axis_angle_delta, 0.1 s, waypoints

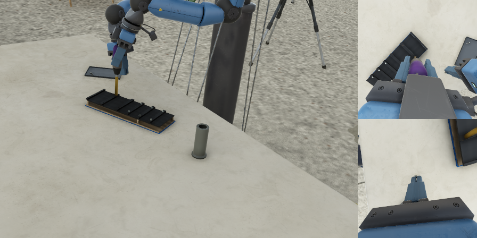R 379 -65 62, -6 24 -97, 97 26 0, 2. L 483 45 167, 30 -18 -94, -54 -84 -1, 37. Base. Camera 1222 1280 735, -57 -67 -48, -79 61 9

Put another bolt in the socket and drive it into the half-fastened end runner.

right position: 1.0 3.3 0.7; rotation: 0.87 0.11 -0.48 27.0; gripper: 0.0
left position: -0.1 0.0 -0.5; rotation: -0.05 0.56 -0.83 0.4; gripper: 2.8
base: 0.0 0.0 0.0
